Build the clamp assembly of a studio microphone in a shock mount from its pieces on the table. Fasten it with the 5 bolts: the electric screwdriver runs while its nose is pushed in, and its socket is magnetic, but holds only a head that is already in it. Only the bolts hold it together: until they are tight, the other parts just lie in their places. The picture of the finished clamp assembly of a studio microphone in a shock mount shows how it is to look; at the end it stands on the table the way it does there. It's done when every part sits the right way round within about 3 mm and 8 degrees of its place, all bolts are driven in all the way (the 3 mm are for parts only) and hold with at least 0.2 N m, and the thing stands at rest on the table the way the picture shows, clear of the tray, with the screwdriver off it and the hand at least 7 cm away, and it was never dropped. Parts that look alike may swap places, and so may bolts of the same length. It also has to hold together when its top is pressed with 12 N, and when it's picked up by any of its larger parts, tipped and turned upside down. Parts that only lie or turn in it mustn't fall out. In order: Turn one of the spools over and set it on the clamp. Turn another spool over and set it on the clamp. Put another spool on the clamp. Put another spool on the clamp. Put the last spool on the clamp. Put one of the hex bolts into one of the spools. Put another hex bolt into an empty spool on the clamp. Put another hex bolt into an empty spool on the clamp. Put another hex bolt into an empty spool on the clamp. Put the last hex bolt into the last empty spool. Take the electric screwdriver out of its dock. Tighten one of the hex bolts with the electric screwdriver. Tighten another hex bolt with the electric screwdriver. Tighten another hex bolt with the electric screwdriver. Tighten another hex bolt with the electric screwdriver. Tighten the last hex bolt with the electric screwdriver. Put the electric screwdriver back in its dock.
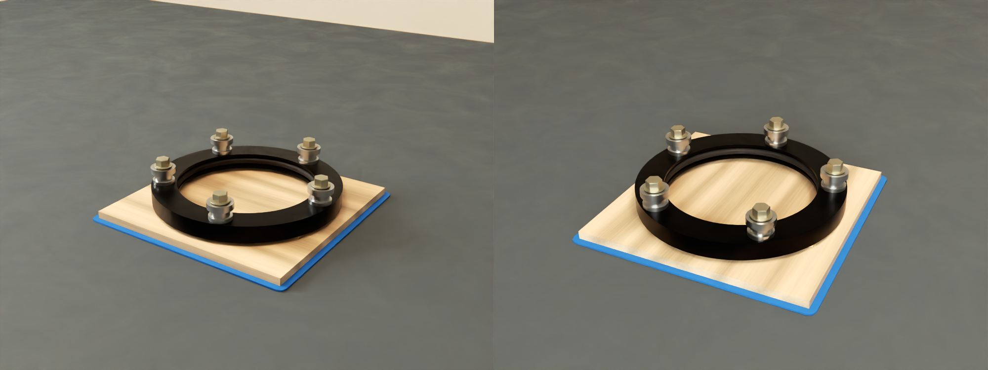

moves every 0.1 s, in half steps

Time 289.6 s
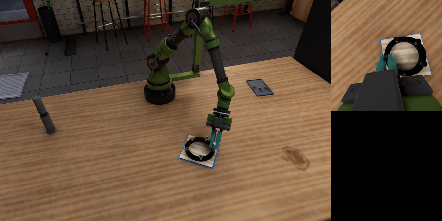C541 R543687411477577440407500536011e528582486

hold
hold
hold
hold
Re513502513
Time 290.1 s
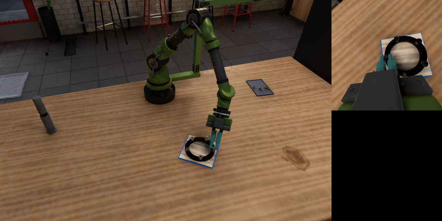C541 R543687411478577440407500536011e528582485

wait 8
R500500500500500500514
R500500500500500500509
hold
hold
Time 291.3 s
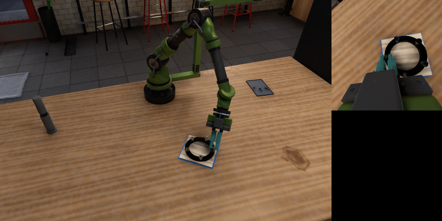C541 R543687411478577440407500535011e530583487

hold
hold
hold
hold
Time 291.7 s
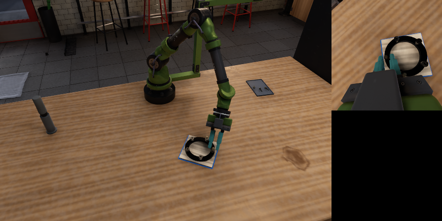C541 R543687411478577440407500535020e530583487

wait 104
R500500500500500500497
R501488504
R503474510
R514464522500498500500
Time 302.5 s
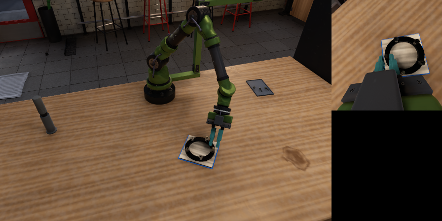C541 R543683413478577440406500535017e528581488

R527462538500494500500
R543466555502488499500
R557476570503480500500
R565486581503476500500e484482528
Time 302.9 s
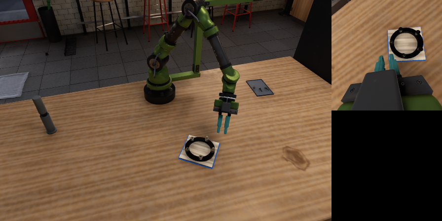C541 R554677426485577438403500524017e524576496

R568492584503476500500
R568496581502474499500e490492513
R567500580503474500500e492496503
R567502580503474500500
